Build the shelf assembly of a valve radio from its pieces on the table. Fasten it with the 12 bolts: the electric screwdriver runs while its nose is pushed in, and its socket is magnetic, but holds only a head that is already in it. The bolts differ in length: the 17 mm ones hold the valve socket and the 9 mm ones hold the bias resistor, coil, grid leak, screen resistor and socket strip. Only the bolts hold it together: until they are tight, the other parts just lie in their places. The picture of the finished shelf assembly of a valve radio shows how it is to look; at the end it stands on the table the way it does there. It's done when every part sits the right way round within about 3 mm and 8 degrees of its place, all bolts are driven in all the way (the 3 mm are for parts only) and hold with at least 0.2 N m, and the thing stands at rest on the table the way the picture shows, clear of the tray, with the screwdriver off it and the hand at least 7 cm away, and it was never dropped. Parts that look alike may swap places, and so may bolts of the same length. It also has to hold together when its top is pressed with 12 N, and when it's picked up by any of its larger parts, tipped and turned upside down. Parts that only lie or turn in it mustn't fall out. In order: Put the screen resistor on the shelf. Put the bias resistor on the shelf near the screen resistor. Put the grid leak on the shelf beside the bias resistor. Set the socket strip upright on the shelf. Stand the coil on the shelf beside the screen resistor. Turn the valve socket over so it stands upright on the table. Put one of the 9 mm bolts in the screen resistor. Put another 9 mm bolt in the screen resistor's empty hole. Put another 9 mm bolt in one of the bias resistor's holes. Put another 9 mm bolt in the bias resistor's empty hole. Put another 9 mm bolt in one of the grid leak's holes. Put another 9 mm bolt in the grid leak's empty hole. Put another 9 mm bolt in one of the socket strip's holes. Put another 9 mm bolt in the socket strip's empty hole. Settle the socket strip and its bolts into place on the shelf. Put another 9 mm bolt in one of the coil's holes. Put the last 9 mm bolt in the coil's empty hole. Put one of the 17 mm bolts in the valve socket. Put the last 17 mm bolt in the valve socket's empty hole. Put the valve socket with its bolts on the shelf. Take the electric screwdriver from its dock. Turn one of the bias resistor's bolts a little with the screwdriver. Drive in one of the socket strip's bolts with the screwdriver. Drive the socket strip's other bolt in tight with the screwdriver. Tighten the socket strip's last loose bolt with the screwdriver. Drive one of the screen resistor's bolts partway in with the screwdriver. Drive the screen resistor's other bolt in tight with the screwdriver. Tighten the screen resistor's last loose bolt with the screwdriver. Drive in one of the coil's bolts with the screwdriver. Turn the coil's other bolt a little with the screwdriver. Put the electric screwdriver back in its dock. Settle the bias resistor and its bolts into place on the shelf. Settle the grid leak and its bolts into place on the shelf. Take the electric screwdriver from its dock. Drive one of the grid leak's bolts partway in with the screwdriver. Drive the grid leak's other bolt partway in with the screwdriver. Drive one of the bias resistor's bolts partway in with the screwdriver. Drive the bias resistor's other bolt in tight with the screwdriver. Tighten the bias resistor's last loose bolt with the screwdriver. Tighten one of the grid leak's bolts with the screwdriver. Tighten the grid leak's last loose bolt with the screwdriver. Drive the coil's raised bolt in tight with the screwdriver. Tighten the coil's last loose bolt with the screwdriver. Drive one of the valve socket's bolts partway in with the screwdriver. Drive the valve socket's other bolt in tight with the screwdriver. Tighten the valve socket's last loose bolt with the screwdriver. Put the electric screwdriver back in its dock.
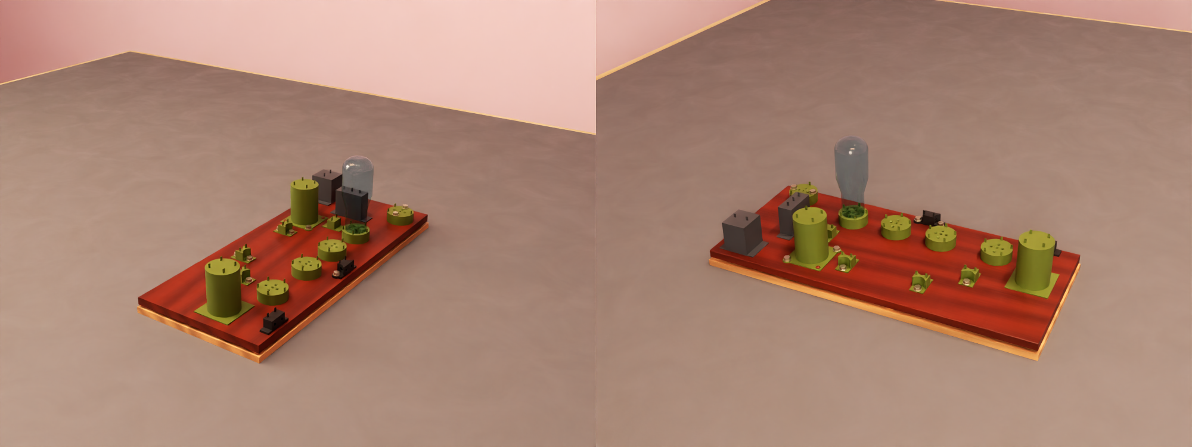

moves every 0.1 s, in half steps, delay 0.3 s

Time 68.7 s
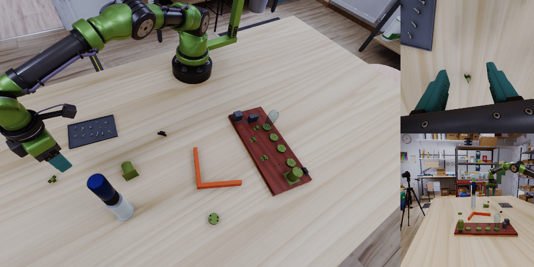C555 R416629313501600500574500432060e466562371

R491478491491536505500
R485486490490550508500
R481494485488558511500
R478500485487562514500
R477500487487564514500
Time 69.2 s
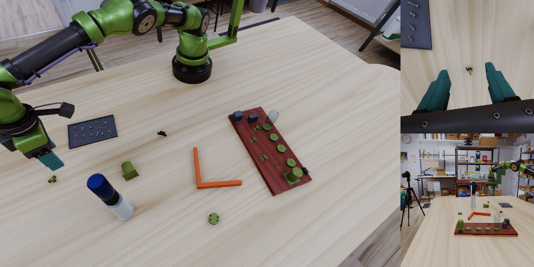C555 R415624312497600496559498419049e467559372

R478504489490564515500
R479506491493564515500
R479518491495564516500
R479536491498562517500
R483550493500552516500
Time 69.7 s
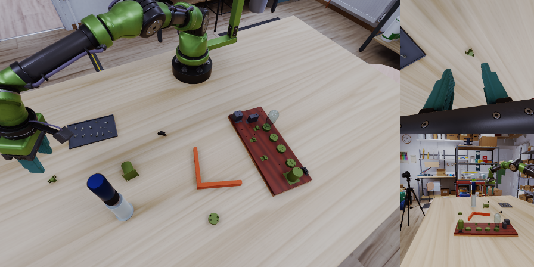C555 R409624308480598492505493400044e472559370

R488556495500540513500
R492552498500528509500
R493544499498518505500
R496530500499510503500
R497518499
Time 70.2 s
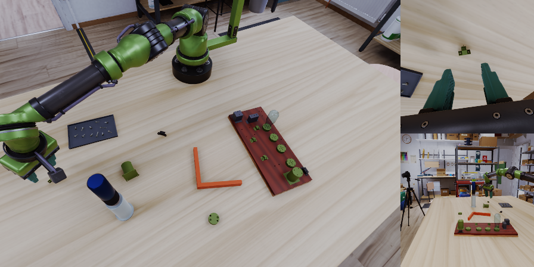C555 R404635307466594505459490409044e474573364

R497510499
hold
hold
hold
hold
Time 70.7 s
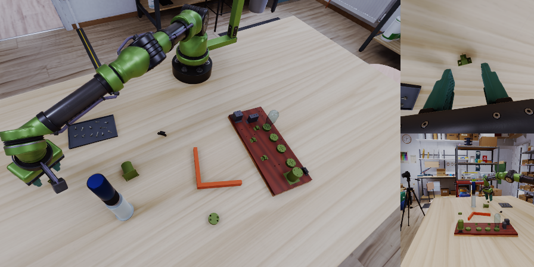C555 R403641307465593507453489412044e472579363

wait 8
R500500500500500500484
R500506500
R498514501498500501500
R498516501
R498512501
R500508500500500500468
hold
hold
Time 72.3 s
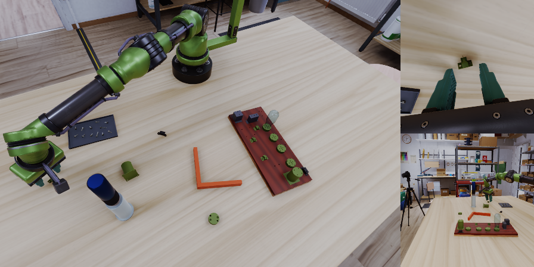C555 R403644307464593506454488412032e473579363

hold
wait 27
R504494503
R511480503
R522466506500496500500
R536458512502494499500
